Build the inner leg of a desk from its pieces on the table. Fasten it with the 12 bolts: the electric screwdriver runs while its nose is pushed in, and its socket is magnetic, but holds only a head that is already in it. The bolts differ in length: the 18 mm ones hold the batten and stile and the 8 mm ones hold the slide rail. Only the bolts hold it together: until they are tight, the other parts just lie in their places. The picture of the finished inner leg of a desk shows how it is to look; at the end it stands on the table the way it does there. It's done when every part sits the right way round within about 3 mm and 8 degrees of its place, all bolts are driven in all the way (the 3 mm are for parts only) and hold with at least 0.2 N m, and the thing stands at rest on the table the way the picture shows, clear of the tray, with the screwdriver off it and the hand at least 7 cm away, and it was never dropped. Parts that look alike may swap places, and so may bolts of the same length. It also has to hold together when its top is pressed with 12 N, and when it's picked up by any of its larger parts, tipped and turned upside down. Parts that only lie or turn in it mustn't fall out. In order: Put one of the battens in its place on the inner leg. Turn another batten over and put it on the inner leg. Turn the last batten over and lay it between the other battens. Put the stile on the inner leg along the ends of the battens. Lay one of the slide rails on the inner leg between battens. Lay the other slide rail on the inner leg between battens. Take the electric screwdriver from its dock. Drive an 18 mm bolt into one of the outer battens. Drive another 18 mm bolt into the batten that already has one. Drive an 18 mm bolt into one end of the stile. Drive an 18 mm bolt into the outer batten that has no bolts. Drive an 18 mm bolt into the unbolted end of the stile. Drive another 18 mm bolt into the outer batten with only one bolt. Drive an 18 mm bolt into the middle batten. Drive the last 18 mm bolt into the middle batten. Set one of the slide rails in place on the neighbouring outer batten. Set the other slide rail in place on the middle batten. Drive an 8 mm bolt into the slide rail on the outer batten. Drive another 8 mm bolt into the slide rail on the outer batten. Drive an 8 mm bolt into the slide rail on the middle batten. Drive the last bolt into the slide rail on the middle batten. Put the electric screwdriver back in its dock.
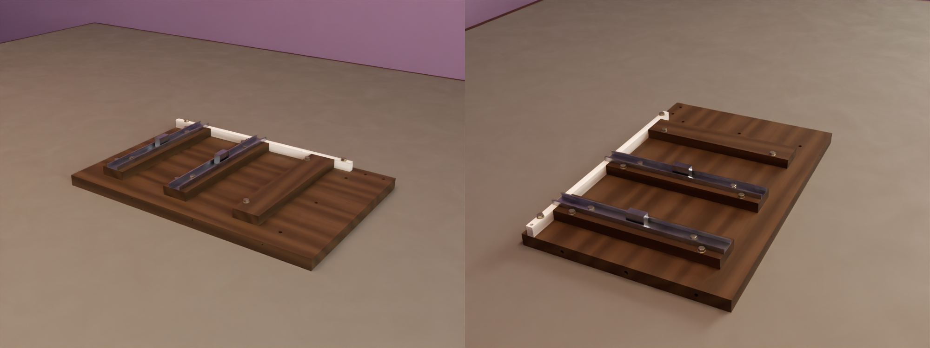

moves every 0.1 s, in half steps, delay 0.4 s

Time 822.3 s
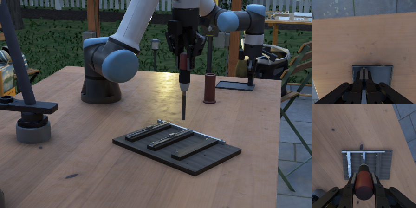C517 R524578594502600501572500431031 L600632738500600500469500405001

hold
hold
L498500501500500500506
hold
hold
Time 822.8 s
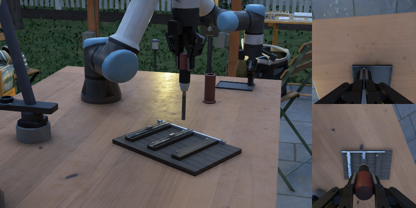C517 R524578594502600501572500431031 L600631738500600500469500405001

hold
hold
hold
hold
